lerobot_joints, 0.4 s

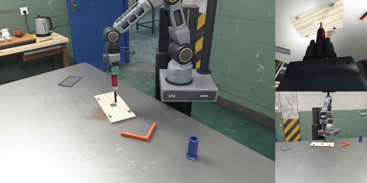R joints 70 9 117 0 54 0, 192 -354 990, 0 0 -100, 93 36 0, 28. Torso joints 480. Base. Camera 1337 -185 1477, -88 -4 -47, -3 100 -2
{"j1.pos": 69.6, "j2.pos": 9.0, "j3.pos": 117.2, "j4.pos": 0.2, "j5.pos": 53.6, "j6.pos": -0.4, "grip.pos": 30, "t1.pos": 480.2, "forward.pos": 0.0, "left.pos": 0.0, "turn_left.pos": 0.0}

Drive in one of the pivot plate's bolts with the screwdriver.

{"j1.pos": 69.9, "j2.pos": 9.1, "j3.pos": 117.2, "j4.pos": 0.1, "j5.pos": 53.6, "j6.pos": -0.6, "grip.pos": 0, "t1.pos": 480.3, "forward.pos": 0.1, "left.pos": 0.0, "turn_left.pos": 0.0}
